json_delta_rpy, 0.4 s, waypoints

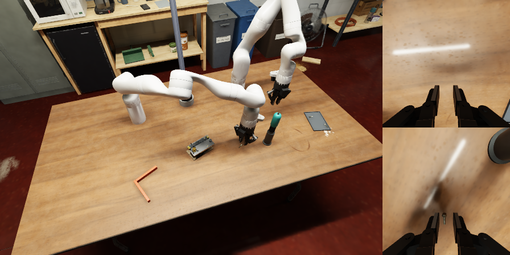R 440 208 46, 0 -1 -100, 86 50 -1, 22. L 275 472 112, 0 0 -100, 10 99 0, 22. Camera 1001 -186 923, -64 13 -76, 26 96 -5

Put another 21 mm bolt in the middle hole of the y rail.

{"right": {"position": {"x": -0.2, "y": 0.0, "z": 0.1}, "rotation": {"roll": 0.1, "pitch": 0.0, "yaw": 0.1}}, "left": {"position": {"x": 15.5, "y": 70.1, "z": -6.7}, "rotation": {"roll": 0.2, "pitch": 0.0, "yaw": -28.9}}}
